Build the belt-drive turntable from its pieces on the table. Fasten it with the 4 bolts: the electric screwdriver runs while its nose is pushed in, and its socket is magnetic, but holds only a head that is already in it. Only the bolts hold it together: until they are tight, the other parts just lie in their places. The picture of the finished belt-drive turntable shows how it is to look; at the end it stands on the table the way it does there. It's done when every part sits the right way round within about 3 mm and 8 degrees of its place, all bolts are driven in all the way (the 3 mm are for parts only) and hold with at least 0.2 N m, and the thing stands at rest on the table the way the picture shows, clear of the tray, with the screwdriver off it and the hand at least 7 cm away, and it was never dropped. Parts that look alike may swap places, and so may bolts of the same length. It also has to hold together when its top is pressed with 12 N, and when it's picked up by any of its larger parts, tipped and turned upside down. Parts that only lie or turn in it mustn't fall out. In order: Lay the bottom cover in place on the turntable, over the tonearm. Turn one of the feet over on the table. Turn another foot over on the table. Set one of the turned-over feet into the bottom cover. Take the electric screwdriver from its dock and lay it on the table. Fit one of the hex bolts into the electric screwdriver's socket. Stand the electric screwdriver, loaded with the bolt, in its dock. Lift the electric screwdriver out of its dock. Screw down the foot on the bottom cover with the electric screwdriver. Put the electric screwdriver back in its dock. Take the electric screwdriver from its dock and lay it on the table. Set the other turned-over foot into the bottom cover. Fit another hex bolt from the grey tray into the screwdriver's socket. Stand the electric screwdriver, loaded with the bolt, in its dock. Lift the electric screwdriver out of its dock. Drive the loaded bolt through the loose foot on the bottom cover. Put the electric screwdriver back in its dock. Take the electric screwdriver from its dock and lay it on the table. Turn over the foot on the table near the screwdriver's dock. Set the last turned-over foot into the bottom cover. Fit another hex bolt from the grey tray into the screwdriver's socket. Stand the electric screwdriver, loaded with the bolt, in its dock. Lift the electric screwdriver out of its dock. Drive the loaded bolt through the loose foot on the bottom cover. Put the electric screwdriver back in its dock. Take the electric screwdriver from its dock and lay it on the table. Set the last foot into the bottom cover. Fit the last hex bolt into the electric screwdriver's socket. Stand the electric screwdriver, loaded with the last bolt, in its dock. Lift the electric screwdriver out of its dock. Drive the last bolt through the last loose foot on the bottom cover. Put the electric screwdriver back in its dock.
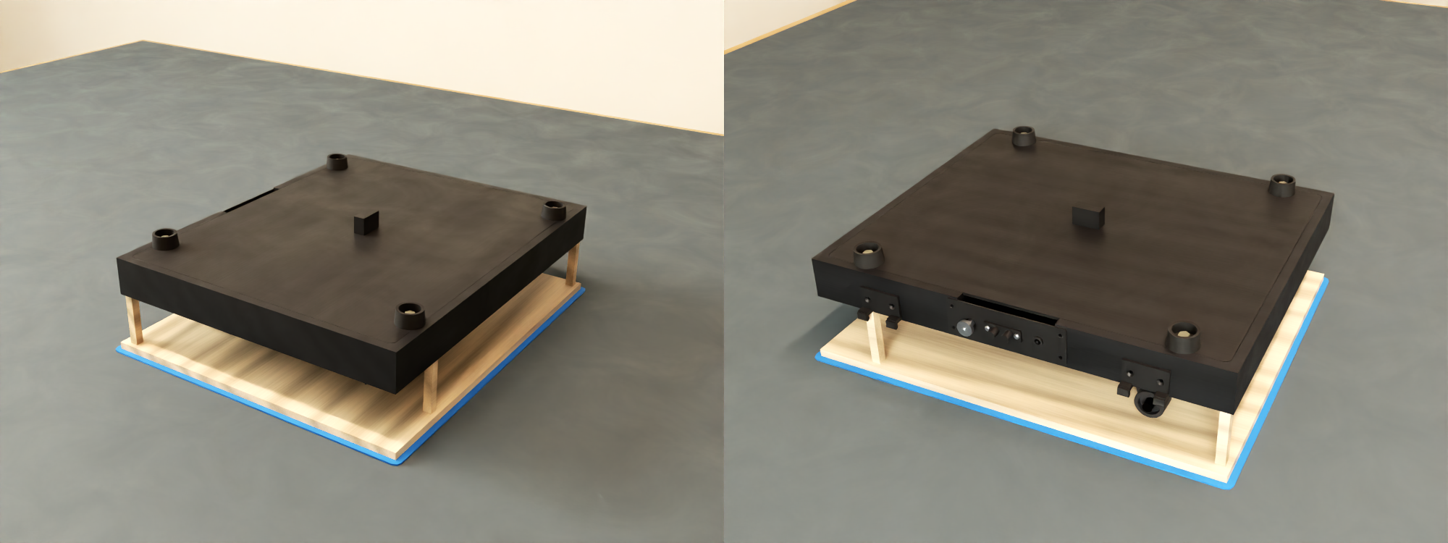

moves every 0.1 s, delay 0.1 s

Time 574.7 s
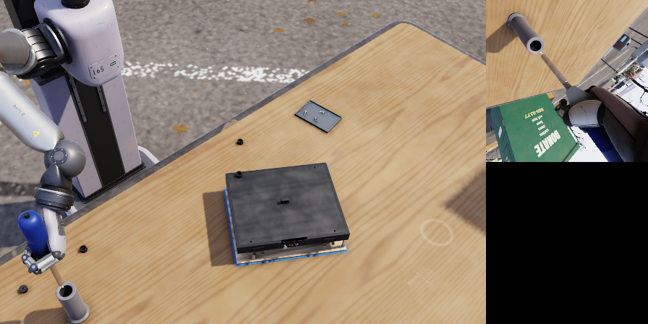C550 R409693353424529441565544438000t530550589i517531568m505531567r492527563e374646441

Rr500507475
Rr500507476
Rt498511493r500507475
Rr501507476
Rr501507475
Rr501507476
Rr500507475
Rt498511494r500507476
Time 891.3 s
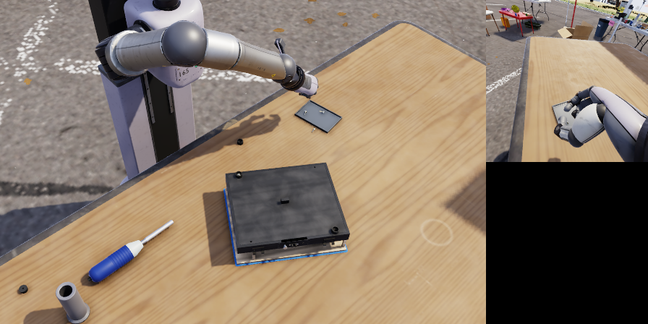C550 R543733511481584551598521502004t514527591i515551592m506536562r492534556e474654454

R506509478488505500500e498513487
R509507477488506498500e498513488
R512505476488508496500e498512489
R514503476489509494500e498511490
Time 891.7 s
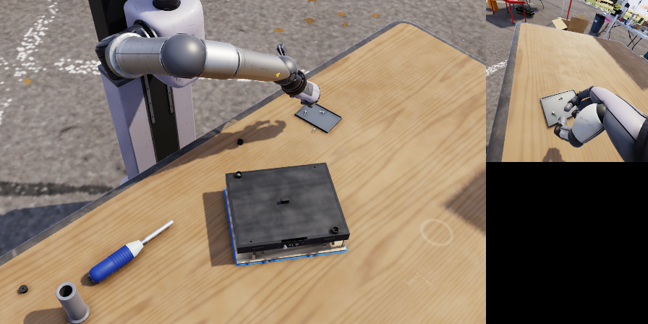C550 R546736504484589542598520495004t514527591i515551592m506536562r492534556e474658450

R515501477490509493500e498510492
R515500479492509493500e499509493
R514498482493508493500e499508494
R513498485495507493500
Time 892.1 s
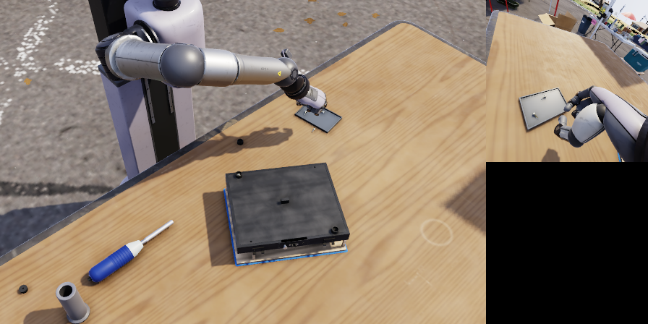C550 R550736497494594534598512484004t514527591i515551592m506536562r492534556e473661448

R511497488496506494500e499505496
R508497491497504495500
R506498494498503497500
hold
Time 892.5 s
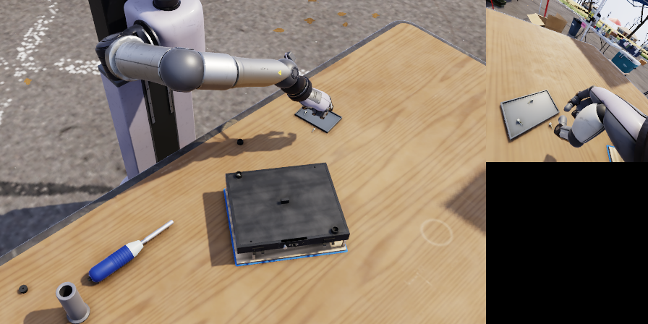C550 R554735494501595531597506479004t514527591i515551592m506536562r492534556e473662447

R501499499499501499500
hold
hold
hold
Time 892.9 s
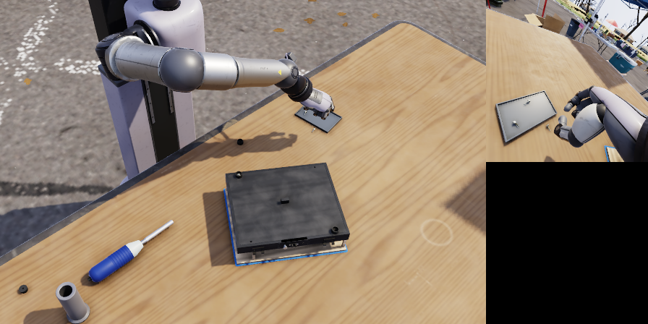C550 R554735493502595530597505478004t514527591i515551592m506536562r492534556e473662447

R500500500
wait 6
R499503500500502500500
R499508499500505500500
R497516496500510500500
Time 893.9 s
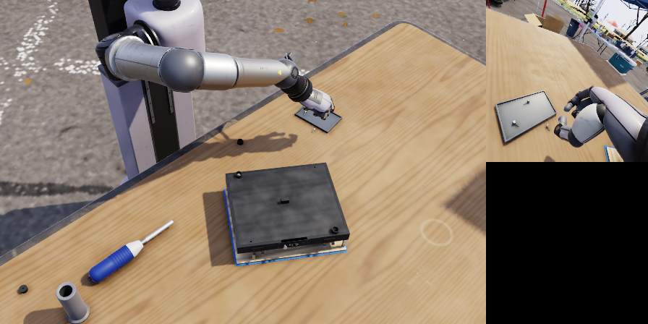C550 R554736493502595530597505477004t514527591i515551592m506536562r492534556e473662447

R496522494500513500500
R496526493500516500500
R496526493500516500500
R497523495500514500500
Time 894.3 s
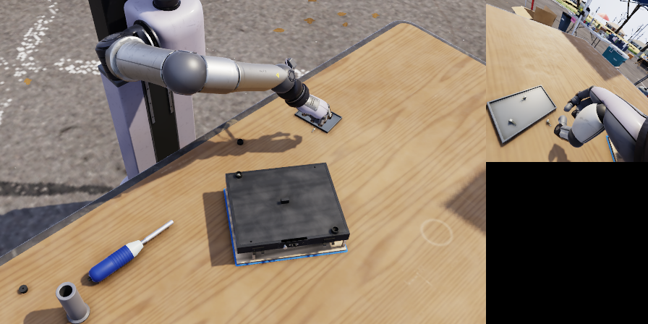C550 R553742491506595530593505464004t514527591i515551592m506536562r492534556e475665447

R497517496500511500500
R498511498
hold
hold
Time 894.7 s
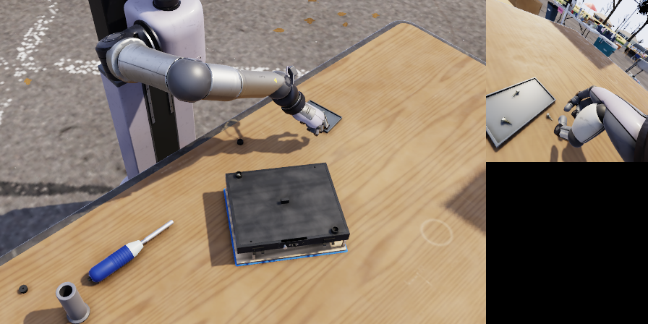C550 R552748490509595529589505454004t514527591i515551592m506536562r492534556e476668446

hold
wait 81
R500500501
R501504504500501500500
R502508507500502500500
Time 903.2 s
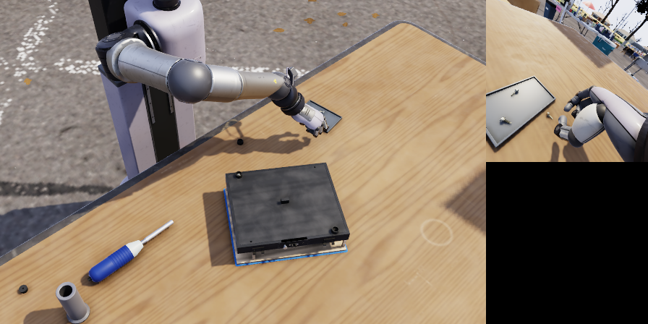C550 R552748490510595529588505453004t514527591i515551592m506536562r492534556e476669446

R503513510499503500500
R504515511499503500500
R503516509
R502515506500502500500
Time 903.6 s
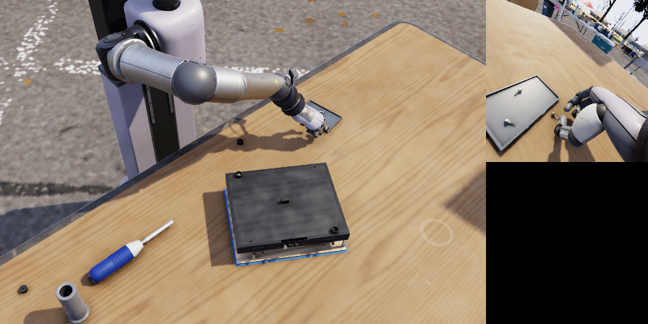C550 R553752492510595528587505451004t514527591i515551592m506536562r492534556e480672448

R501512503
R501510502
hold
R500503501
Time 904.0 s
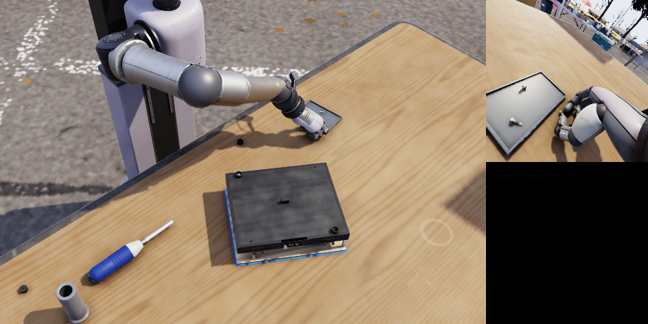C550 R554755493511595528586505450003t514527591i515551592m506536562r492534556e481675449

hold
Ri499501500
hold
hold
hold
Ri499501501
hold
hold
Ri499502501
hold
hold
hold
hold
Ri499502502
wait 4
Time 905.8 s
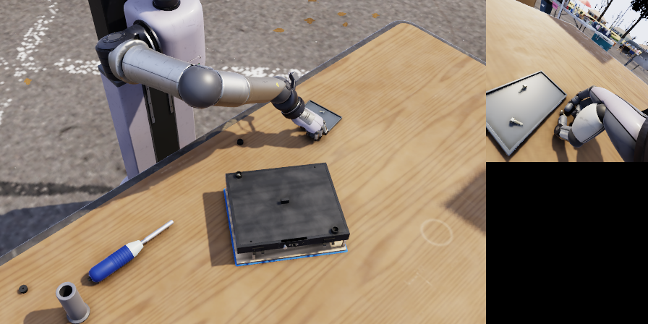C550 R554756493511595528586505450004t515527591i515551592m506536562r492534556e481675449

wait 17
Ri499503502
hold
hold
hold
hold
hold
hold
hold
hold
hold
hold
Ri499503501
hold
hold
hold
hold
R500502500
hold
Ri499502502
hold
hold
hold
hold
hold
hold
hold
Ri499503502
hold
hold
hold
hold
hold
hold
hold
hold
hold
hold
hold
hold
hold
hold
hold
hold
Ri499504502
hold
hold
hold
hold
hold
hold
hold
hold
hold
Ri499503502
hold
hold
Rt500505500i500496501
Ri501495500
Ri501495500
Rt500503500i501495500
